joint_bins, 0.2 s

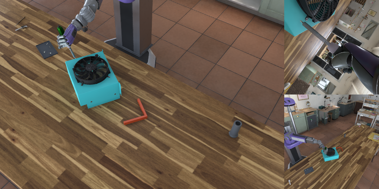R joints -27 89 109 -60 -39 -21, 776 214 283, 66 -70 -28, 68 71 -18, 0, tips 36 64 103, 19 32 74, 5 29 74, -8 26 69, -19 29 64. Torso joints 650. Base. Camera 1497 1298 1344, -52 -37 -77, -59 81 0

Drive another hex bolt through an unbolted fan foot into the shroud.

126 125 132 110 149 129 0 128 128 128 128 128 128 128 128 128 128 128 128 128 128 128 128 128 128 128
